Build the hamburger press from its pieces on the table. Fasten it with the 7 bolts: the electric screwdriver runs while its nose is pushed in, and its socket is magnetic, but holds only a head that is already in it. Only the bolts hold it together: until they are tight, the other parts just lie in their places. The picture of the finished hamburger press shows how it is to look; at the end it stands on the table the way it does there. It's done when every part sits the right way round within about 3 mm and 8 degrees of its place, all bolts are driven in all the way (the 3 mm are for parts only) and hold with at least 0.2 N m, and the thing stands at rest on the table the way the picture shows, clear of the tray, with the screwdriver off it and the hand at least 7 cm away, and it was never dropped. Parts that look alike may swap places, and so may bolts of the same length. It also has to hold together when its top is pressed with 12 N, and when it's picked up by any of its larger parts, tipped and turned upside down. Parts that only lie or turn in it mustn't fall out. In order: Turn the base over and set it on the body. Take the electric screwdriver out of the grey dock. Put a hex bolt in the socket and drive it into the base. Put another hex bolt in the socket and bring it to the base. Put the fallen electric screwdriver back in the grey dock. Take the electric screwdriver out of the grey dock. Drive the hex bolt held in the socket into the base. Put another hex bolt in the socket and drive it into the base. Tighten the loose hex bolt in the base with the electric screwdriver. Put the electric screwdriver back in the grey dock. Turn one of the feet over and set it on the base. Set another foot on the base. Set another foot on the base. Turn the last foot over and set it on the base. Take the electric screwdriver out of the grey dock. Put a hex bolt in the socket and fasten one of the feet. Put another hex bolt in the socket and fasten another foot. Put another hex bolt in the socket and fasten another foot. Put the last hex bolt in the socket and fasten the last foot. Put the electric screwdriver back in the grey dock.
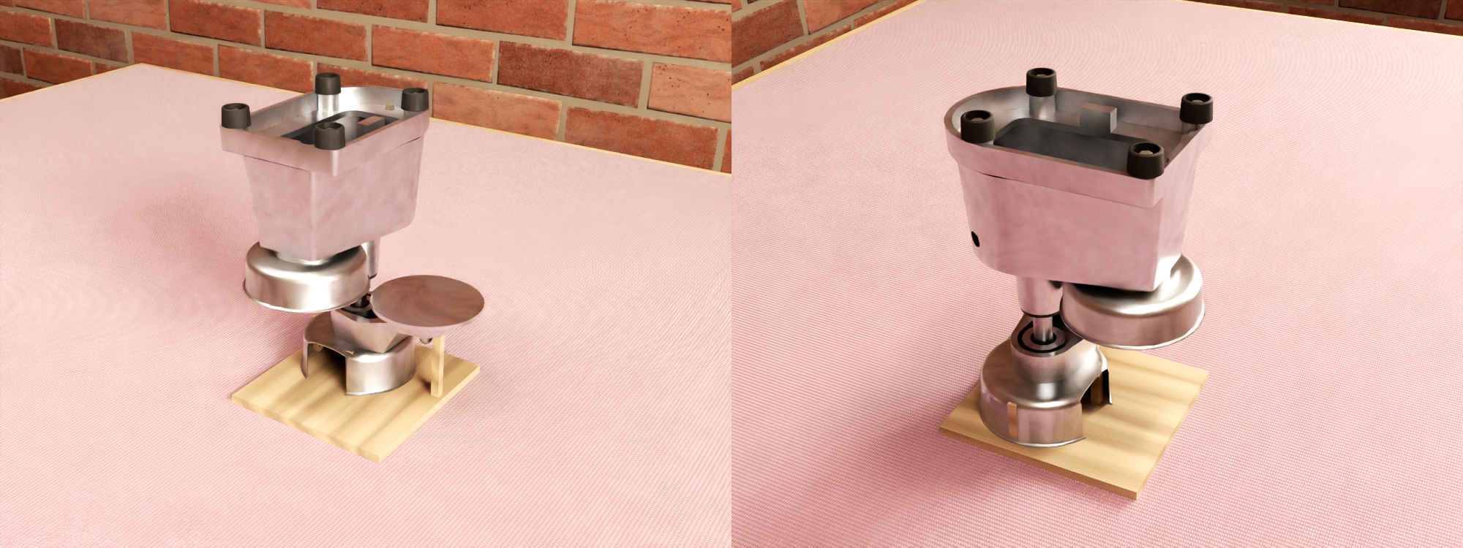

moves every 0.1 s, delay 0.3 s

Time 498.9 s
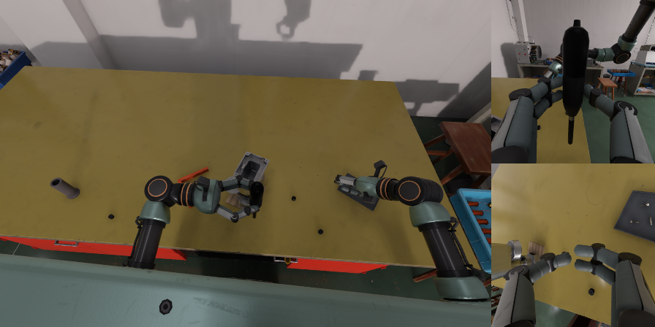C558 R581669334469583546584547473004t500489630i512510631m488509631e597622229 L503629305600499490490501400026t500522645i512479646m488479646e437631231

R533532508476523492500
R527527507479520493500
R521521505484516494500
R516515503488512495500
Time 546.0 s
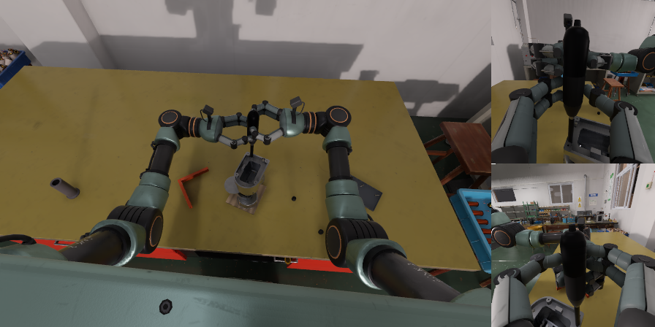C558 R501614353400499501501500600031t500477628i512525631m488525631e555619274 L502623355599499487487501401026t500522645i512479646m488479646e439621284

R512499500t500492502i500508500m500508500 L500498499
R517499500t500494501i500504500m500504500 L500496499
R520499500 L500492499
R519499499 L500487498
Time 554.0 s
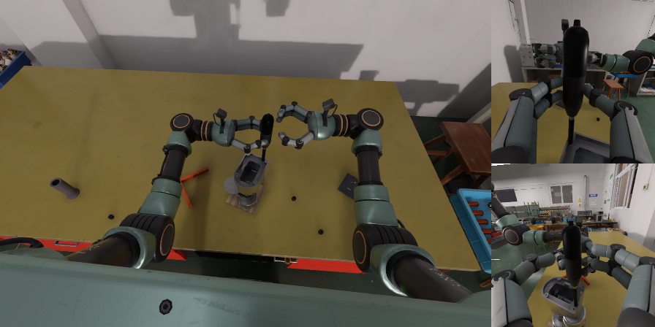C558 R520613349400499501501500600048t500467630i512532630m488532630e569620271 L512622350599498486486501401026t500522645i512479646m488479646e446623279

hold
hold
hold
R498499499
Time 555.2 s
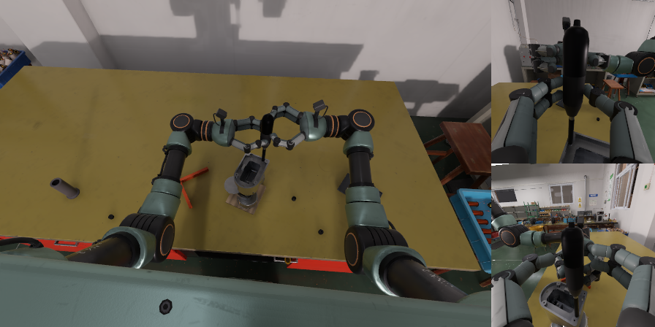C558 R513613349400499501501500600048t500467630i512532630m488532630e564621270 L512622350599498486486501401026t500522645i512479646m488479646e446623279

hold
R499499499
Rt500503499i500497500m500497500
Rt500504499i500495500m500495500
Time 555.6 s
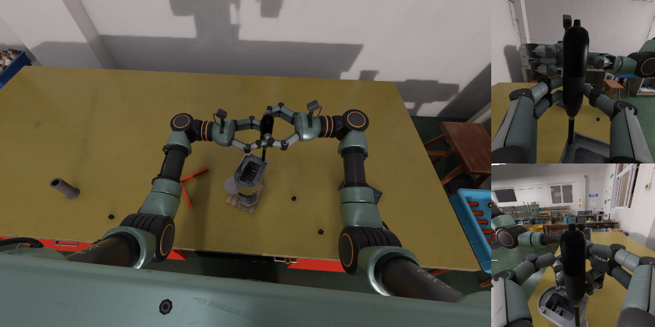C558 R511613349400499501501500600048t500467630i512532630m488532630e562621270 L512622350599498486486501401026t500522645i512479646m488479646e446623279

Rt500504500
Rt500505500i500495500m500495500
Rt500502500i500499500m500499500
Rt500505498i500497499m500497499
Rt500508497i500494498m500494498
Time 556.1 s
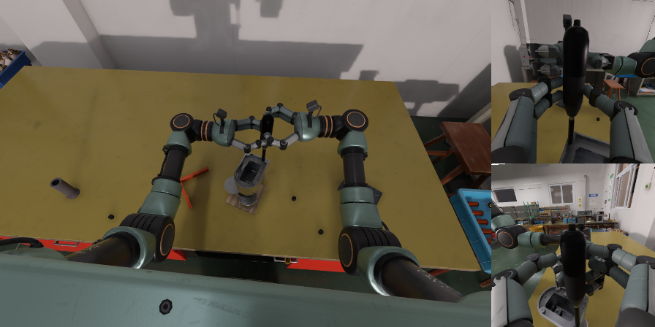C558 R511613349400499501501500600039t500471629i512527630m488527630e562621270 L512622350599498486486501401026t500522645i512479646m488479646e446623279

Rt500509497m500493498
Ri500495498
Rt500509497i500492497m500492497
Rt500511495i500490496m500490496
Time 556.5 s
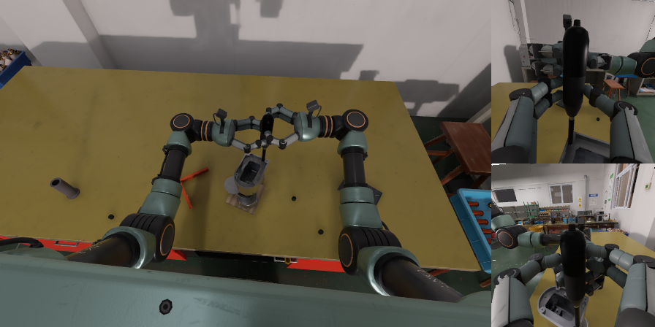C558 R511613349400499501501500600029t500477627i512524629m488524629e562621270 L512622350599498486486501401026t500522645i512479646m488479646e446623279

Rt500512495i500489496m500489496
Rt500512495m500489496
Ri500489496
Rm500489496
hold
Ri500489496
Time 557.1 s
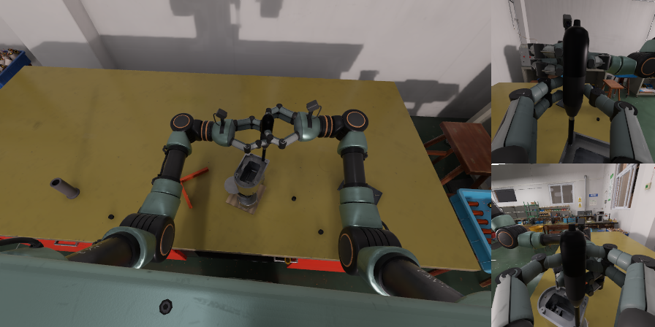C558 R511613349400499500500500600027t500479628i512523630m488523630e562621270 L512622350599498486486501401026t500522645i512479646m488479646e446623279

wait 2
R500499499
hold
R500500499
hold
R500501499
hold
R500501499
hold
R500501499 L499502499
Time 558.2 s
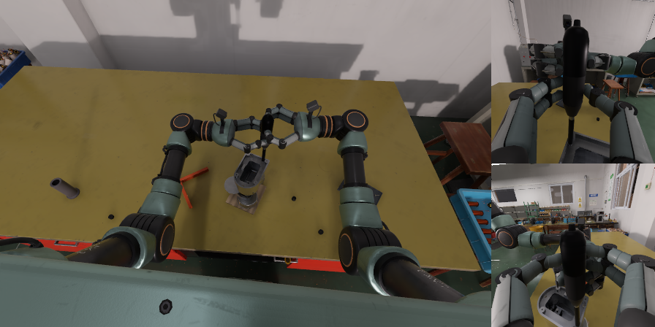C558 R511613349400499500500500600027t500479628i512523630m488523630e562621270 L512622350599498486486501401026t500522645i512479646m488479646e446623280

hold
R500501499
hold
R500501499 L499502499m500519494
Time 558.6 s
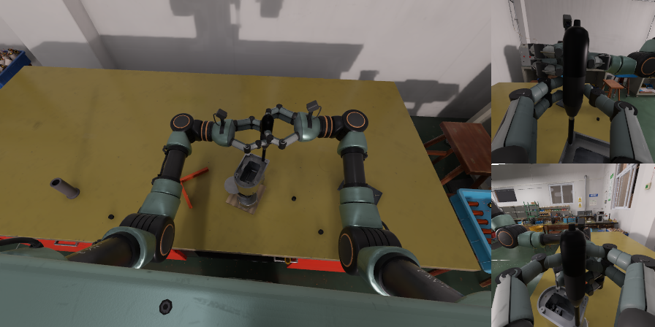C558 R511613349400499500500500600027t500479628i512523630m488523630e562621270 L512622350599498486486501401026t500522645i512479646m488479646e446623280

hold
R500501499
Lm500519493
L500502499
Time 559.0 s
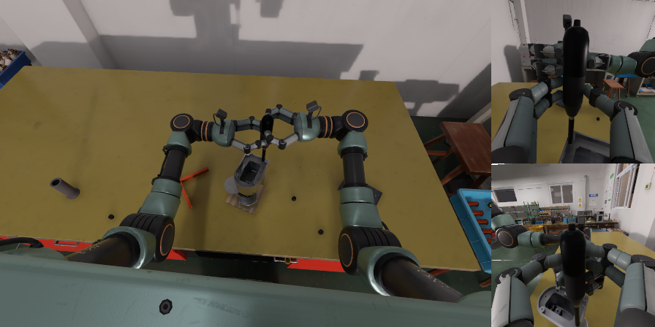C558 R511613349400499500500500600027t500479628i512523630m488523630e562621270 L512623350599498486486501401026t500522645i512479646m488479646e446623280

R500501499
hold
R500501499
hold
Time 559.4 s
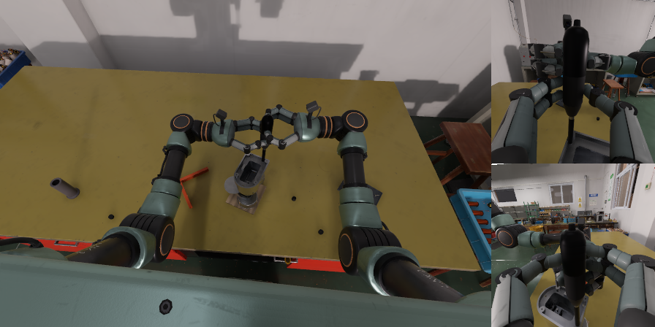C558 R511614349400499501501500600027t500479628i512523630m488523630e562621270 L512623350599498486486501401026t500522645i512479646m488479647e446623280

hold
L499502499
L499502498m500517494
R500501499m500488495
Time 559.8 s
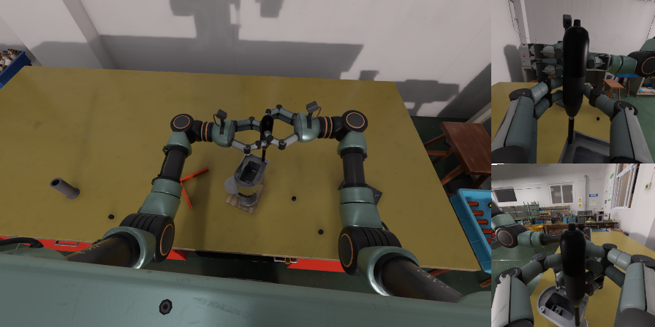C558 R511614349400499500500499600027t500479628i512523630m488523630e562621270 L512623351599498486486501401026t500523645i512479646m488479646e446623280

Lm500518494
hold
hold
L500502499
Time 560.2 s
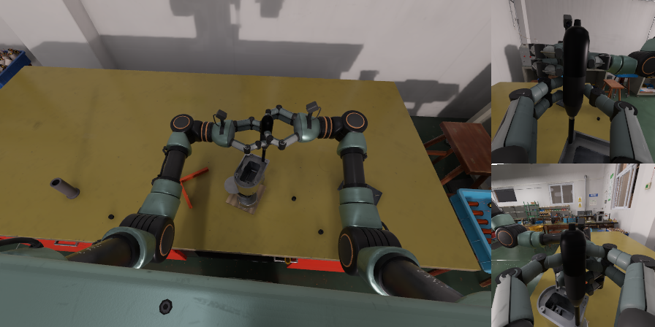C558 R511614348400499501501499600027t500479628i512523630m488523630e562621270 L512623351599498486486501401026t500522645i512479646m488479646e446623279

hold
R500501500
hold
R500501499
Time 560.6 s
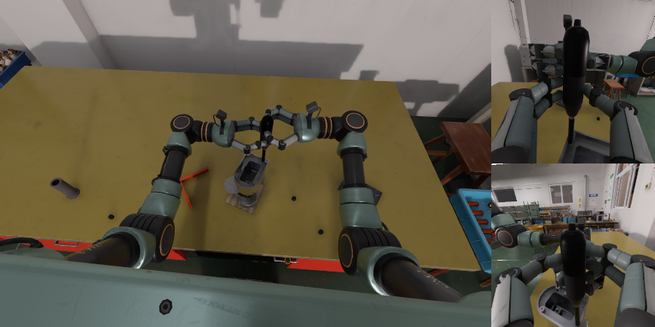C558 R511614349400499501501499600027t500479628i512523630m488523630e562621270 L512623351599498486486501401026t500522645i512479646m488479646e446623280

hold
hold
hold
hold
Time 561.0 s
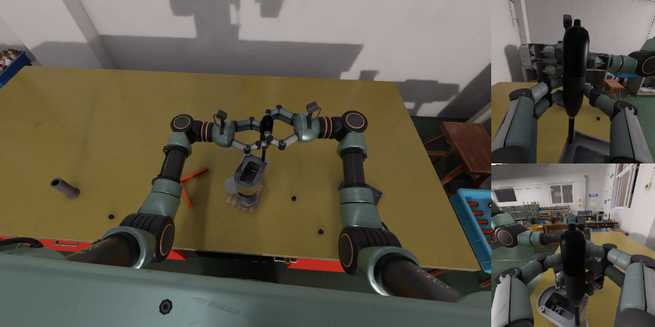C558 R511614349400499501501499600027t500479628i512523630m488523630e562621270 L512623351599498486486501401026t500522645i512479646m488479646e446623280

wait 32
Rm500488494
hold
hold
hold
hold
hold
hold
hold
hold
hold
hold
hold
hold
Rt500507497i500494498m500493497
R501501499t500501500i500499500m500499500
R502501499t500499500i500501500m500501500 L500500499
R506501499t500497500i500502500m500502500 L500499499
R511500500t500500499i500500499m500500499 L499496499
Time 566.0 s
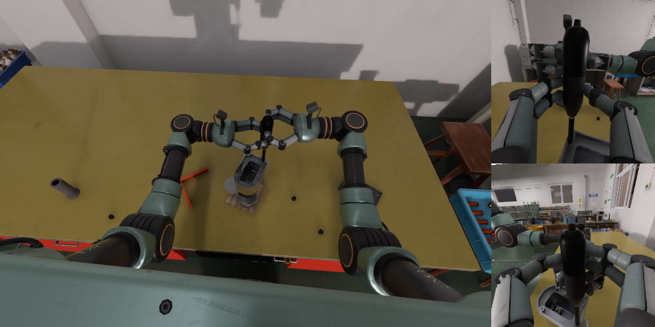C558 R511614349400499501501499600028t500478628i512523630m488523630e562621270 L512623351599498486486501401026t500522645i512479646m488479646e446623280

R516499500t500499500i500501500m500501500 L499494499
R519499499t500492501i500507500m500508500 L500491499
R519499498t500491501 L500487499m500519493
R516499497t500492501m500506500 L500485499
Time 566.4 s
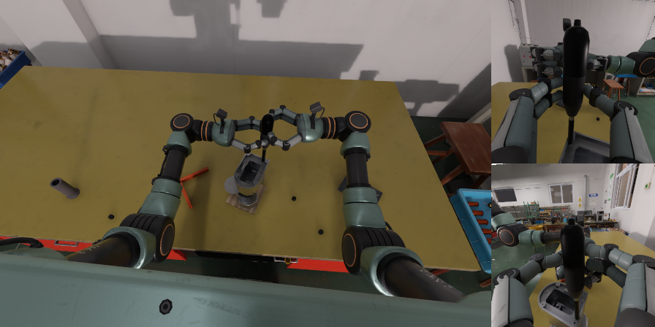C558 R516614349400499501501500600032t500476628i512525630m488525630e565621270 L511622350599499486486500401026t500522645i512479646m488479646e446623279

R511499498 L500490498
R506499499 L500494498
hold
hold
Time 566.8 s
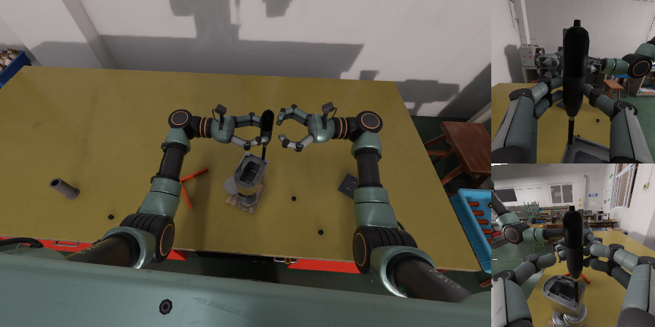C558 R521615348400499501501500600047t500468629i512531630m488532631e570620270 L511618350599499486486501401026t500522645i512479646m488479646e445623279

L499499499
hold
hold
B500503500
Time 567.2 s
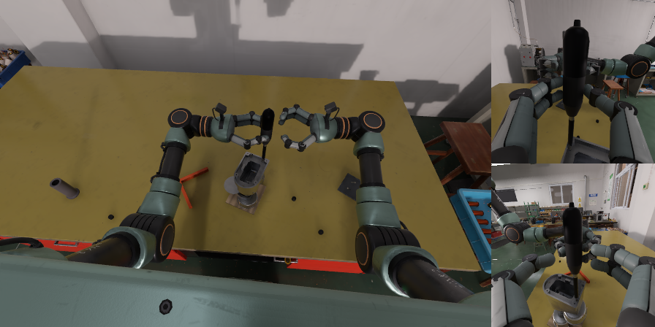C558 R522615348400499501501500600048t500467629i512531630m488532631e570620270 L511618350599498486486501401026t500522645i512479646m488479646e446623279

B500511500
B500521500
B500532500
B500541500
B500550500
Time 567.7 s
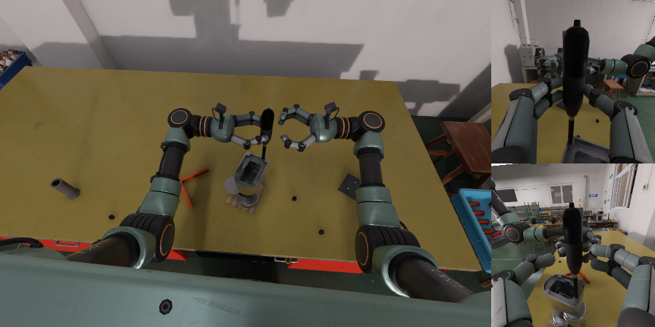C558 R521615348400499501501500600048t500467629i512531630m488532631e567620270 L511618350599499486486501401026t500522645i512479646m488479646e442623279

B500556501
B499561501
B499566500
B500571500
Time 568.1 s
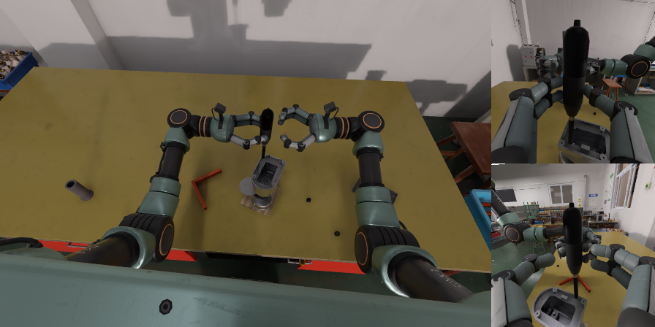C558 R522615348400499501501500600048t500467629i512531630m488532631e566620271 L511618350599499486486501401026t500522645i512479646m488479646e442623279

B500572500
B500572501
B500571501
B500569501
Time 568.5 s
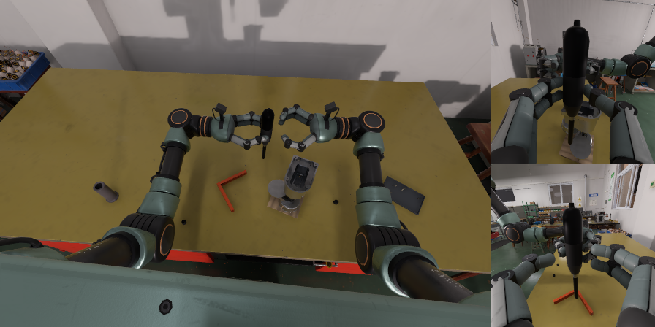C558 R522614348400499501501500600048t500467629i512531630m488532631e566620271 L511618350599499486486501401026t500522645i512479646m488479646e441623280

B500565500
B500560500
B500553500
B500546500
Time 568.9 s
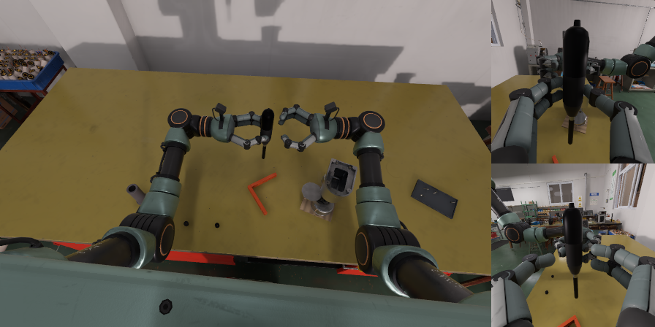C558 R522615348400499501501500600048t500467629i512531630m488532631e567620270 L512618350599498486486501401026t500522645i512479646m488479646e443623279

B500539500
B500531501
B499520501
B500509500
